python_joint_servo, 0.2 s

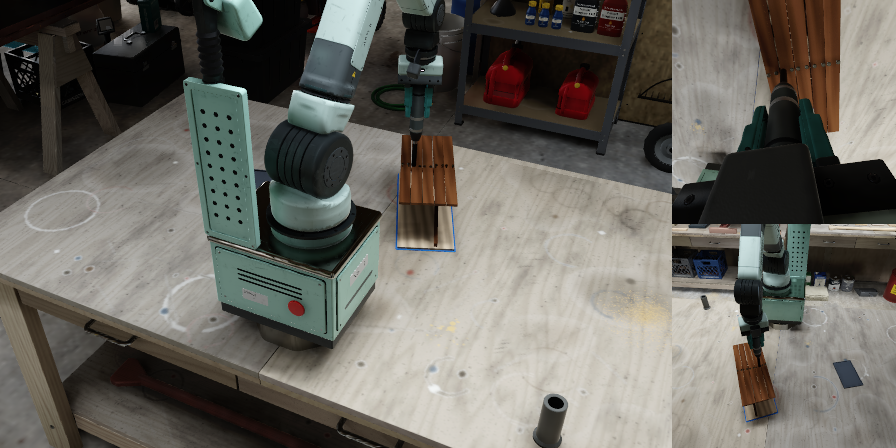R joints 9 27 7 107 -4 47 -21, 457 -56 271, -1 0 -100, 37 -93 0, 31. Camera -927 -554 1003, 72 37 -58, 45 -89 -1
arm.servo_j([0.158, 0.470, 0.127, 1.862, -0.073, 0.819, -0.374])
arm.gripper.move(0.031)

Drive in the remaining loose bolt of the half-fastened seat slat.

arm.servo_j([0.161, 0.473, 0.128, 1.871, -0.072, 0.804, -0.378])
arm.gripper.move(0.000)
